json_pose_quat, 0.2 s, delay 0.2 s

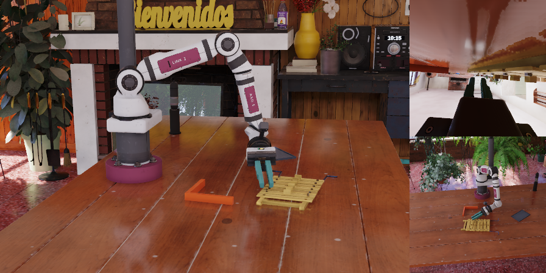R 413 -119 35, 22 -90 -37, 97 23 1, 13. Camera 556 -1611 514, -20 95 -23, 98 20 -1
{"arm": {"position": [0.413, -0.119, 0.035], "rotation": [0.444, 0.517, 0.645, -0.345], "gripper": 0.013}}

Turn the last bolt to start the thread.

{"arm": {"position": [0.415, -0.125, 0.043], "rotation": [0.326, 0.496, 0.763, -0.256], "gripper": 0.020}}
